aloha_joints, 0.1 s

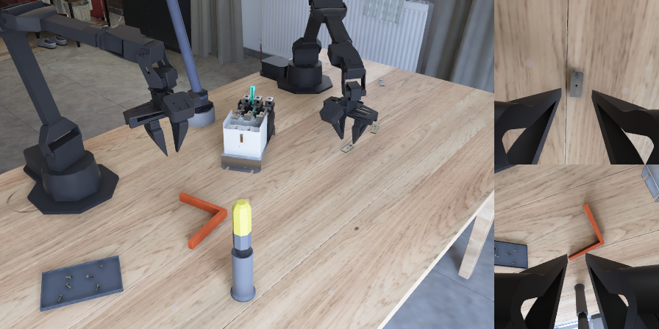R joints 20 -13 111 -1 76 34, 350 -366 190, 11 3 -99, 23 97 5, 22. L joints 40 36 71 -3 75 -50, 454 157 41, 0 7 -100, 100 -1 0, 37. Camera 1019 -832 664, -59 60 -54, 72 69 -1
[0.691, 0.635, 1.241, -0.054, 1.310, -0.876, 0.57, 0.353, -0.235, 1.943, -0.012, 1.325, 0.590, 0.34]

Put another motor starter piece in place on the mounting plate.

[0.691, 0.640, 1.242, -0.057, 1.308, -0.879, 0.46, 0.353, -0.235, 1.943, -0.012, 1.325, 0.590, 0.34]
